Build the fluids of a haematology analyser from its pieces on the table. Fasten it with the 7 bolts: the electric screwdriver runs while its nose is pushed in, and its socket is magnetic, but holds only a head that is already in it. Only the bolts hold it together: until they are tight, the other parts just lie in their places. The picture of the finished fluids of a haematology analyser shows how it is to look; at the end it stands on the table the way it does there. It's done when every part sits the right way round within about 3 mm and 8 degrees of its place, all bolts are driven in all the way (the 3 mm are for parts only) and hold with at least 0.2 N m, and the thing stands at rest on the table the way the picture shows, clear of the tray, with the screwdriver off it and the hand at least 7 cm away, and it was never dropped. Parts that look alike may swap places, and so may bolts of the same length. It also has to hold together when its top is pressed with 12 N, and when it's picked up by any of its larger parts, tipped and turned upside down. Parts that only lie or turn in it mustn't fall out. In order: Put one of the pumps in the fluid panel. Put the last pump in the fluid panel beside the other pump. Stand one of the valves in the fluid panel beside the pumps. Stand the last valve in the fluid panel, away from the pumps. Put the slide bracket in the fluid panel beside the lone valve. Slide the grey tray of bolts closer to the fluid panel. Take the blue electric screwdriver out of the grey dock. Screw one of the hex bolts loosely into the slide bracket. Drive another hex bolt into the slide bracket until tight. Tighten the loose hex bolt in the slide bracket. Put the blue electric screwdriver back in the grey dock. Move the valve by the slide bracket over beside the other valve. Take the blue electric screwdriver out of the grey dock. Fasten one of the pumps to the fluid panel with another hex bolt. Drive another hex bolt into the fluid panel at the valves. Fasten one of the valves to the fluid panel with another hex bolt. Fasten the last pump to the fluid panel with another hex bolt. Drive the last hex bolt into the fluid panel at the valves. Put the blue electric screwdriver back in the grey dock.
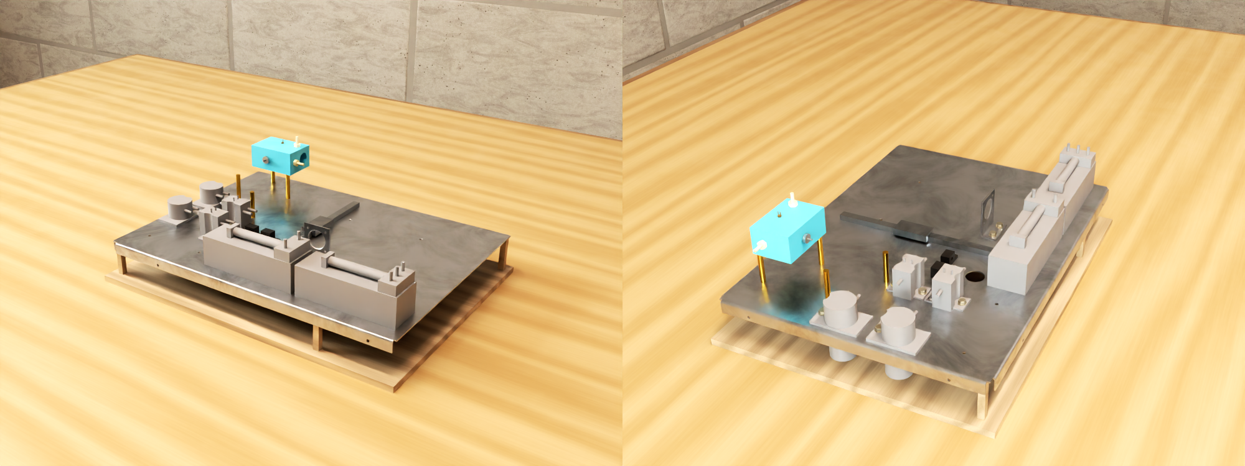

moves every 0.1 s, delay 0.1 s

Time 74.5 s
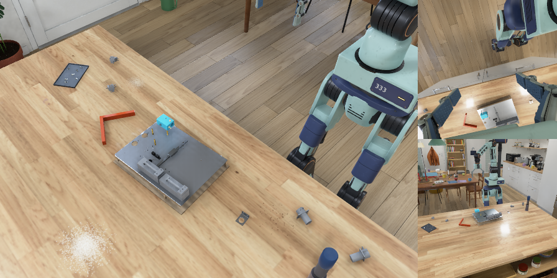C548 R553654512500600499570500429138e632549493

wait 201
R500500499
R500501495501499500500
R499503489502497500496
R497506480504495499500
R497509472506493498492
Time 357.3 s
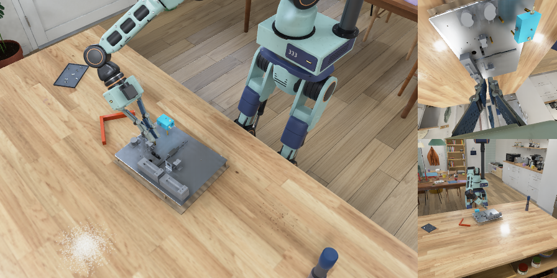C548 R455710437552574458563500577007e489618500

B498479500
B498477500
B498475500
B498473500
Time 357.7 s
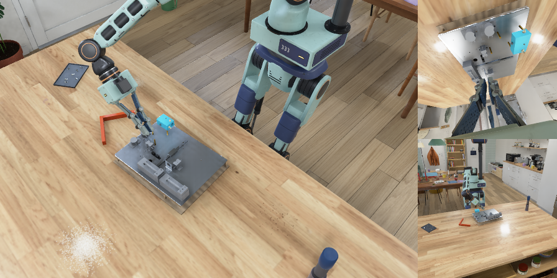C548 R450710443552574458563500577007e484618506

B497471500
B497470500
B497468500
R500500499 B497466500
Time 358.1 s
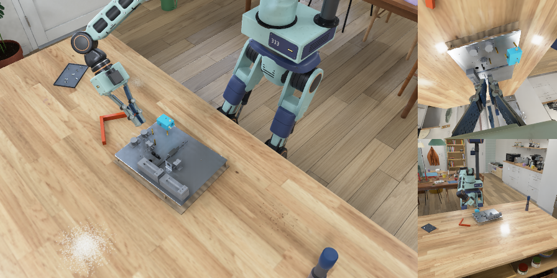C548 R441710454552574457563500577007e474618518

B497465500
B497464500
B497463500
B497462500
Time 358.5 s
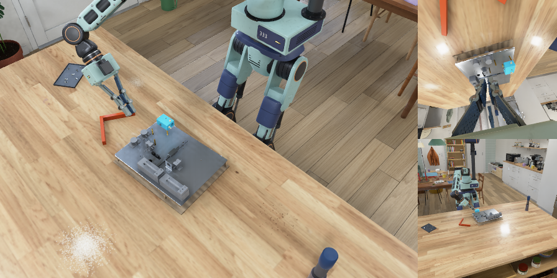C548 R431710466552574458563500577007e464619531

B496462500
B496461500
B496460500
B497460500
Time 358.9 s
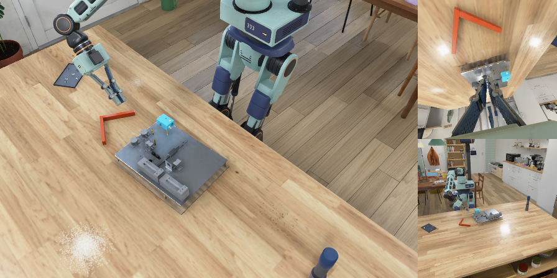C548 R420710480552574457563500577007e454619544

B497460500
B497460500
R500500500 B496460500
B496461500
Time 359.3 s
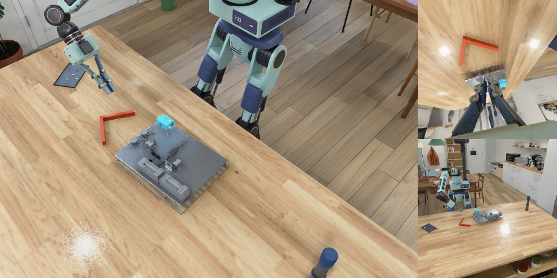C548 R409710493552574457563500577007e442619558

B496461500
B497461500
B497463500
B497464500
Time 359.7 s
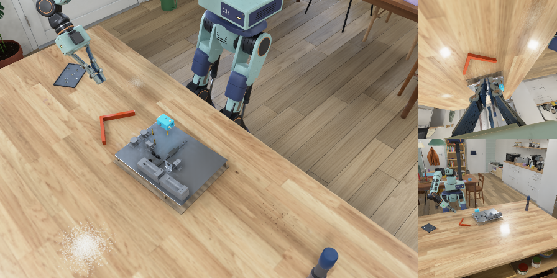C548 R398710507552574457563500577007e432619571

B497465500
B497466500
B497467500
B497470500
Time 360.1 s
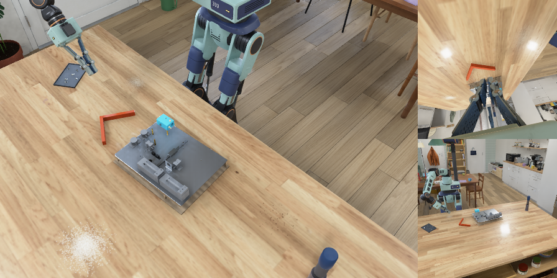C548 R388710518552574457563500577007e422619582

B497471500
B497473500
B498474500
B498477500
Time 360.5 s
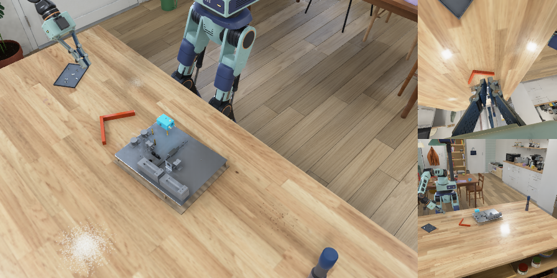C548 R380710528552574457563500577007e414619592

B498479500
B498481500
B499482500
B499485500
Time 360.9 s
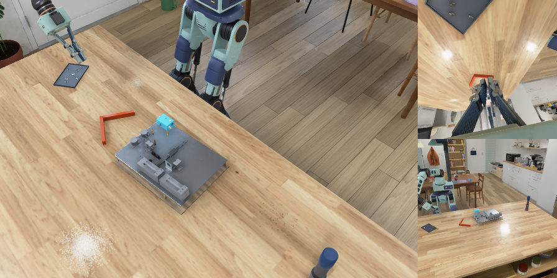C548 R375710535552574457563500577007e409619599

B499488500
B499490500
B499492500
B499495500
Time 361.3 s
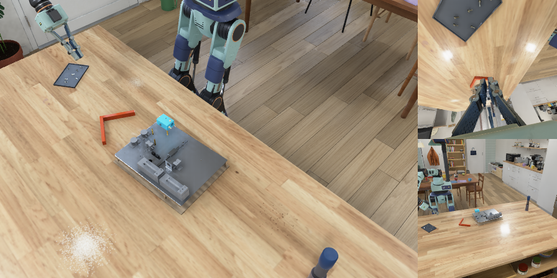C548 R371710539552574457563500577007e406619602

hold
hold
hold
hold
